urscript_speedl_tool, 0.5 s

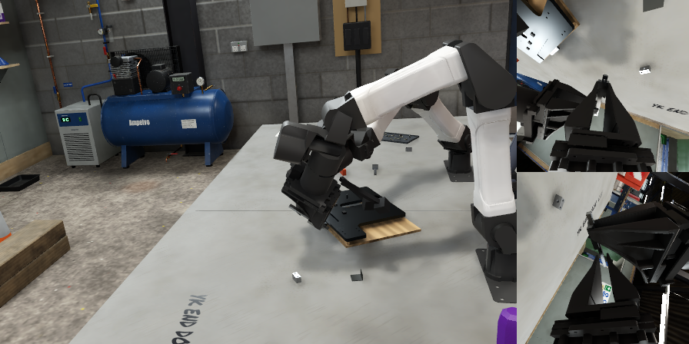R 51 413 960, -72 19 -67, 27 -81 -52, 14. L 84 435 931, -28 82 50, -55 29 -79, 16. Camera 540, -3 32 95, 100 10 0

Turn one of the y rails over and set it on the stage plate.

speedl(in_tool([0.000, -0.001, 0.000, -0.01, 0.00, 0.00]), a=5) # right
rq_move(255) # right
speedl(in_tool([0.000, 0.000, 0.000, -0.01, 0.00, 0.00]), a=5) # left
rq_move(148) # left
